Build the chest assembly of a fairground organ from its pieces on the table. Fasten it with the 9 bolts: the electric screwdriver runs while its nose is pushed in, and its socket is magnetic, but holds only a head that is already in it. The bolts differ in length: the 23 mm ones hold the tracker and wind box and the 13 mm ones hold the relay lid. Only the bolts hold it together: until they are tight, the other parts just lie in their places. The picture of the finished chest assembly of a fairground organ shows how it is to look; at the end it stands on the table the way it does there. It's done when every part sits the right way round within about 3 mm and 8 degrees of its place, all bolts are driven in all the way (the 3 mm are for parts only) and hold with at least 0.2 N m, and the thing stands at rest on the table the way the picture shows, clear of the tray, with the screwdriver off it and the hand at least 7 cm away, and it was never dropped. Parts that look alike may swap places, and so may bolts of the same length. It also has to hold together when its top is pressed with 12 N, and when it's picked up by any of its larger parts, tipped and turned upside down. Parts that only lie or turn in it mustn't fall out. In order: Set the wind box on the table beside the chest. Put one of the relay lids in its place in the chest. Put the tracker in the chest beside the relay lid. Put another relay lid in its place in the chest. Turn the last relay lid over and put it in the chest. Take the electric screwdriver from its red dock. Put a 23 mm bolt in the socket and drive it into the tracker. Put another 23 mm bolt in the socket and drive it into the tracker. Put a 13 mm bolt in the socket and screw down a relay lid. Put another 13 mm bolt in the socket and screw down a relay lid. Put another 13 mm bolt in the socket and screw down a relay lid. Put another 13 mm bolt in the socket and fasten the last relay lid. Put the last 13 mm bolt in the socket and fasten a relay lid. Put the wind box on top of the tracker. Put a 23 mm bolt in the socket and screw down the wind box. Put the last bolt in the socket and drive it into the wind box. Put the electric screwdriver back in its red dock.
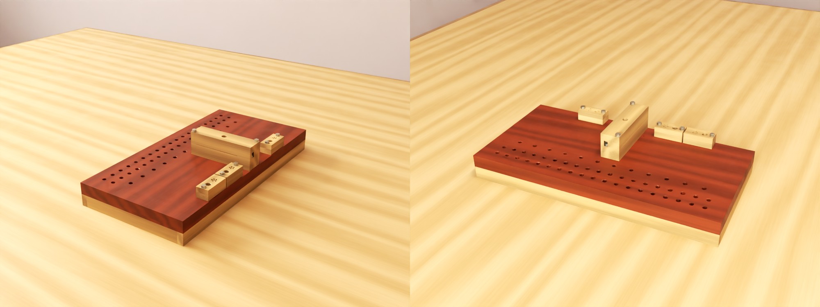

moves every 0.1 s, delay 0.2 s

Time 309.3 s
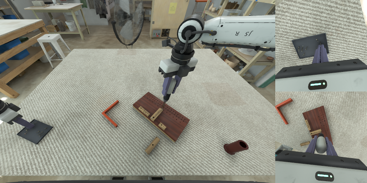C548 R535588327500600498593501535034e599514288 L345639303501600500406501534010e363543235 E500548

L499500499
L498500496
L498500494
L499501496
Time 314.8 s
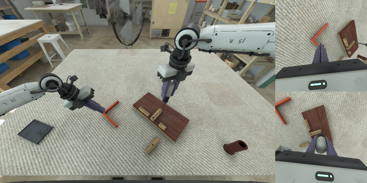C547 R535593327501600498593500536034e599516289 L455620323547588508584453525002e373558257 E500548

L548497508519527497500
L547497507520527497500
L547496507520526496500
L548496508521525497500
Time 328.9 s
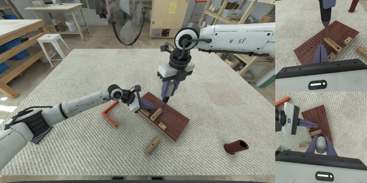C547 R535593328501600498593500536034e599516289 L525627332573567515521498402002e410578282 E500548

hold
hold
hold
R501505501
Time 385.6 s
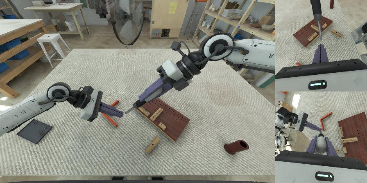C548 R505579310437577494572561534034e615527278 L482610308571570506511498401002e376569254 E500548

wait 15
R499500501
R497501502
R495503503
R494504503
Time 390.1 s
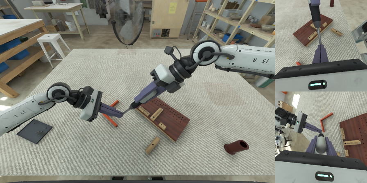C548 R501583311437577494571561534034e612529282 L481611308570571506511498401001e376569254 E500548

R501498500
R501498500
hold
hold
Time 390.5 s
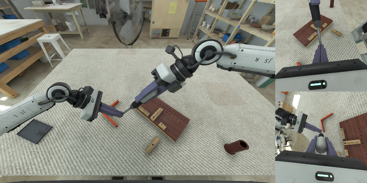C548 R501582311436577494571562534034e612529281 L481610308570571506511498401001e376569254 E500548

hold
hold
hold
hold
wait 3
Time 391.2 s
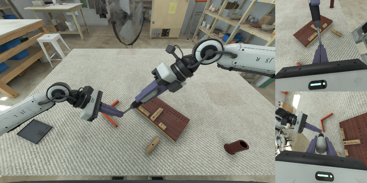C548 R502582311436577494571562534034e612528281 L482610308571571506511498401001e376569254 E500548

hold
hold
hold
hold
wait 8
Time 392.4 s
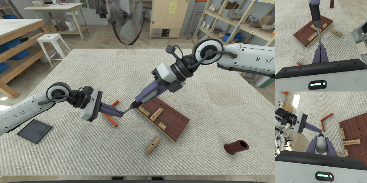C548 R502582311436577494571562534034e612528281 L481610308571571506511498401002e376569254 E500548

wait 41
L500500500500500500515
hold
hold
hold
hold
hold
hold
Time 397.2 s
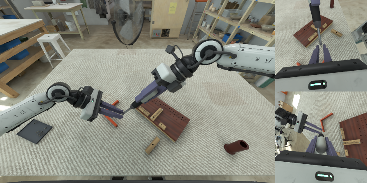C548 R501582311437577494571562534034e612528281 L482610308571571506511498401017e376569254 E500548

R501498500 L499500500
R502497500 L498499500
R503496500 L496496500
R503495500 L493494499
R504495502500500497500 L488494499499500501500
R506496505500500494500 L484495498499499502500
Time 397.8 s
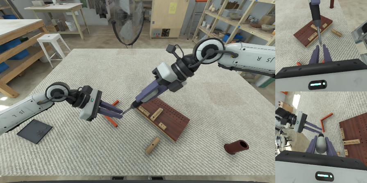C548 R502581311436577494571562534034e613528281 L481609308571570506511498401017e376569254 E500548

R506499509501500488500e484481511 L474498497498498504500
R506501512501500482500 L464502496497497506500
R506503517502500476500 L455505496496496508500
R507504520502500473500 L451506495495496509503
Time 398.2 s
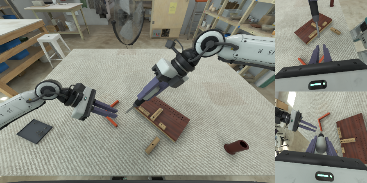C548 R504580313445583494577554534034e609524283 L473607307568573506512497401017e372564250 E500548

R507504519502500473500 L450507494496495510500
R507505517503500476500 L450508493496495510497
R506508513503500482500 L450509493496495510500
R504510508501501489500 L450509494496495510500
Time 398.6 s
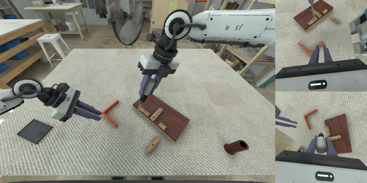C548 R507582321481598496592519535034e590512292 L452610305557582506520493402020e366554242 E500548

R503508504500500495500 L450509494496495510500
R501506501500500498500 L450509494496495510500
L449509494496494510500
L448509494497494510500
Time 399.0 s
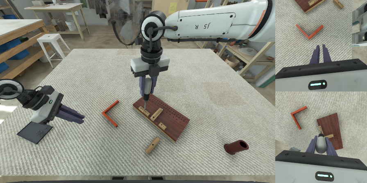C548 R509586325500600498594501535034e578510296 L430614302545589505529491405014e363544234 E500548

R500499500 L448509495497494511500
L449509496497494511500
L449509495498494510500
L449509494498494510500
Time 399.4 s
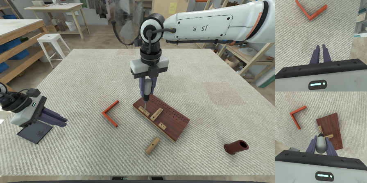C548 R509587325501600498594500535034e578510296 L407619300530595503539491408014e361537229 E500548

L448508495498494511500
L449507496498494511500
L451508495499494510500
L455510494499495509500
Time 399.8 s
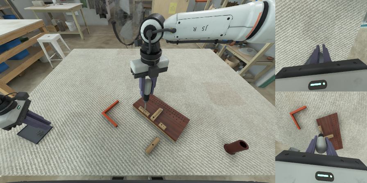C548 R509587325501600498594500535034e578510296 L384623298515599502548494412014e361533226 E500548

L465512495499496508500
L476514498500497506500
L487513499
L495510499
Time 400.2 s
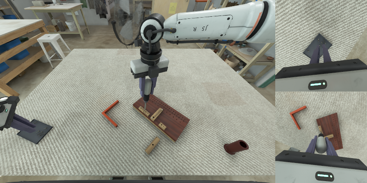C548 R509587325501600498594500535034e578510296 L365628296502600501555499417014e361532225 E500548

L499505499500500501500
hold
L501500500
hold
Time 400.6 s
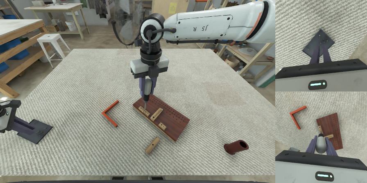C548 R509587325501600498594500535034e578510296 L361632295499600501556501417014e361533226 E500548

hold
hold
hold
hold
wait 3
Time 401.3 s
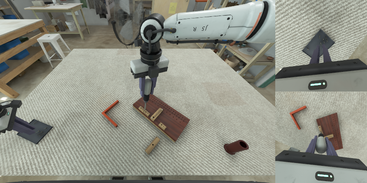C548 R509587325501600498594500535034e578510296 L362632295499600501556501417014e361533226 E500548

hold
hold
hold
hold
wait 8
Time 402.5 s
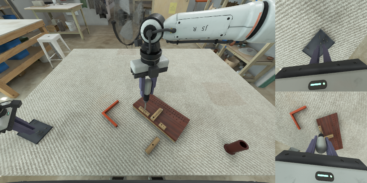C548 R509587325501600498594500535034e578510296 L362632295499600501556501417014e361533226 E500548

hold
hold
hold
hold
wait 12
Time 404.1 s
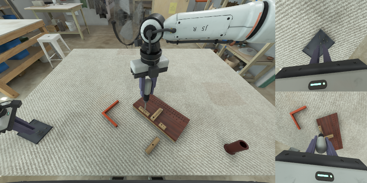C548 R509587325501600498594500535034e578510296 L362632295499600501556501417014e361533226 E500548

hold
hold
hold
hold
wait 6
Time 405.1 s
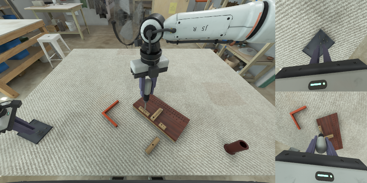C548 R509587325501600498594500535034e578510296 L362632295499600501556501417014e361533226 E500548

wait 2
L499500500500500500495
L499502500
L500503500
R500500499 L500504499
R500501499 L499504499
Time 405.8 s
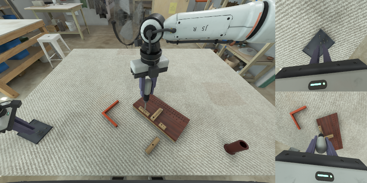C548 R509587325501600498594500535034e578510296 L361632295499600501556501417010e361533226 E500548

R500502500 L499504500
R500503500 L500505501
R500503500 L500506501
R500503500 L500506500
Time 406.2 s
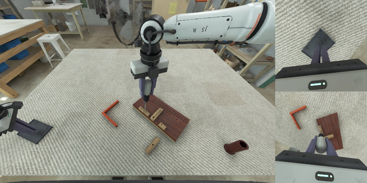C548 R509588325501600498594500535034e578511296 L361634295499600501556501417007e361534226 E500548

R499503500 L500507500
R499502499 L500508500
R500501500 L500507500
R500500500 L500504500
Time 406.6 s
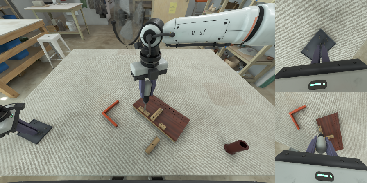C548 R509590325501600498594500535034e577511296 L361637295499600501556501417007e361536227 E500548

hold
hold
L500502500500500500493
hold
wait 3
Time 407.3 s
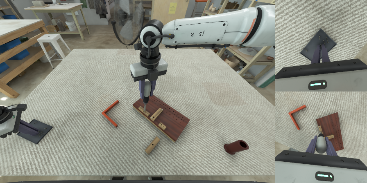C547 R509590325501600498594500535034e577512297 L361639296499600501556501417007e361537227 E500548

hold
hold
L499502500500500500500
hold
hold
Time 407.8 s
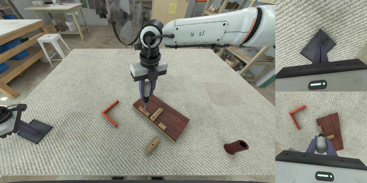C547 R509590325501600498594500535034e577512297 L361639295499600501556501417002e361537227 E500548

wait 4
R499500500
R500501500
R500502500
R500502500
R500502500
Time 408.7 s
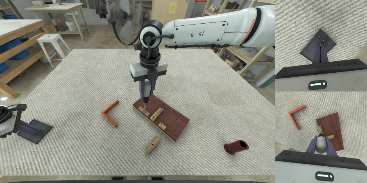C547 R509591325501600498594500535034e577512297 L361639295499600501556501417002e361537227 E500548

hold
R500500500
hold
hold
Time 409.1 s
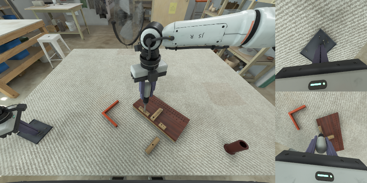C547 R509592325501600498594500535034e578512297 L361639295499600501556501417002e361537227 E500548

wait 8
R500501500 L500501500
L500498500
R500503500 L500493500
R500504500 L500485500
R500504500 L501480501
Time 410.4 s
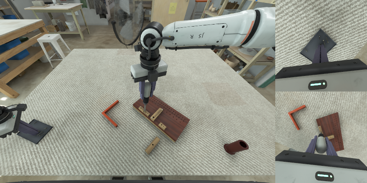C547 R509592325501600498594500535034e578512297 L361638295499600501556501417002e361536227 E500548

R500504500 L505480502500500499500
L512483504500501497500
R501504500 L524488508500502495500
L536492512501503494500
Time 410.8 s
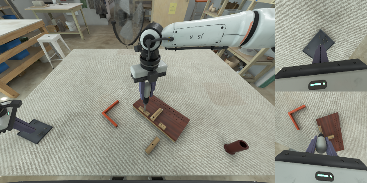C547 R509592325501600498594500535034e577513297 L362631296499600501556501417002e361533226 E500548

L544494514501503493500
L546494514502503492500
R500504500 L546494514502503492500
L546495515502503492500
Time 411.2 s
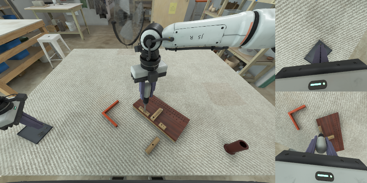C547 R509592325501600498594500535034e578513297 L377626300508600502553498415002e361536228 E500548

L546497515502504492500
R500504501 L545498515502504492500
L545497515502503492500
L545497514502503493500e506517516
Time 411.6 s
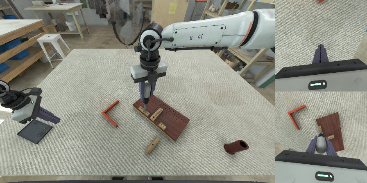C547 R509592325501600498594500535034e577513297 L397624307520598504548494412002e362543232 E500548

R501503500 L546497514503503493500
L546496514503503492500
L546496514502503492500
L545496516503503493500
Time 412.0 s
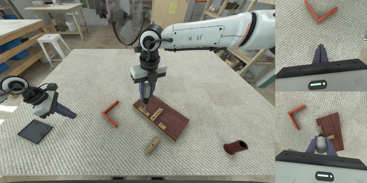C547 R509593325501600498594500535034e577513297 L417623313530595507543493410002e365552240 E500548

L546498515503503493500
L546497515503504493500
L546496515503503493500
L546496515503503493500
